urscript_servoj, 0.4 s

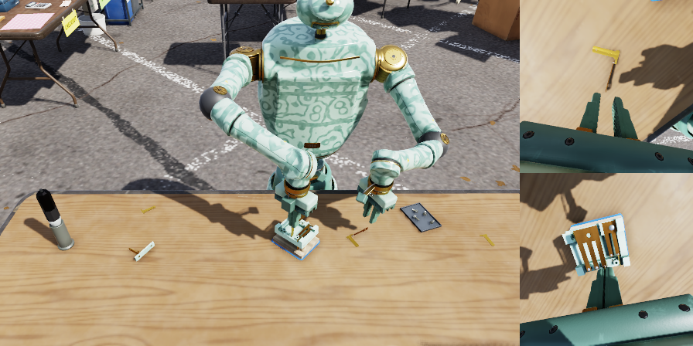R joints 107 19 -110 78 -106 88 -107, 568 -100 873, 0 -1 -100, 66 75 0, 0. L joints 62 26 -54 96 110 -137 -135, 502 140 828, -4 -2 -100, -88 -48 5, 20. Torso joints 260. Base. Camera 1359 -204 1695, -78 1 -63, 1 100 0
servoj([1.8663, 0.3261, -1.9240, 1.3603, -1.8544, 1.5280, -1.8689]) # right
rq_move(254) # right
servoj([1.0834, 0.4525, -0.9491, 1.6789, 1.9216, -2.3866, -2.3529]) # left
rq_move(210) # left
set_torso([0.260])
set_base([0.000, 0.000, 0.0000])

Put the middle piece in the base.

servoj([1.8574, 0.3236, -1.9257, 1.3540, -1.8569, 1.5208, -1.8677]) # right
rq_move(255) # right
